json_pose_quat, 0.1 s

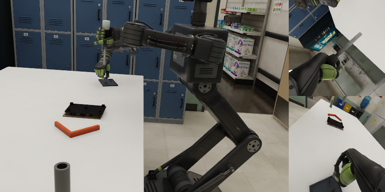R 411 -387 45, -15 10 -98, 58 82 0, 0, tips 18 41 106, 19 53 107, 7 45 64, -10 42 57, -22 41 52. L 497 -137 322, 92 38 -5, -37 91 18, 0, tips 36 -65 102, 20 -37 69, 6 -35 69, -9 -31 67, -21 -29 65. Base. Camera 553 1269 507, -22 -92 -31, -98 21 7
{"right": {"position": [0.411, -0.387, 0.045], "rotation": [0.085, -0.301, -0.950, -0.026], "gripper": 0.000, "thumb": [0.018, 0.041, 0.106], "index": [0.019, 0.053, 0.107], "middle": [0.007, 0.045, 0.064], "ring": [-0.010, 0.042, 0.057], "little": [-0.022, 0.041, 0.052]}, "left": {"position": [0.497, -0.137, 0.322], "rotation": [0.660, -0.076, 0.722, 0.194], "gripper": 0.000, "thumb": [0.036, -0.065, 0.102], "index": [0.020, -0.037, 0.069], "middle": [0.006, -0.035, 0.069], "ring": [-0.009, -0.031, 0.067], "little": [-0.021, -0.029, 0.065]}, "base": [0.000, 0.000, 0.000]}

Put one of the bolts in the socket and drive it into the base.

{"right": {"position": [0.412, -0.384, 0.047], "rotation": [0.096, -0.302, -0.948, -0.029], "thumb": [0.019, 0.043, 0.105], "index": [0.020, 0.050, 0.105], "ring": [-0.010, 0.043, 0.057], "little": [-0.021, 0.041, 0.052]}, "left": {"rotation": [0.658, -0.076, 0.724, 0.193], "thumb": [0.034, -0.071, 0.098], "index": [0.022, -0.046, 0.056], "middle": [0.005, -0.042, 0.056], "ring": [-0.011, -0.042, 0.048], "little": [-0.023, -0.040, 0.044]}}
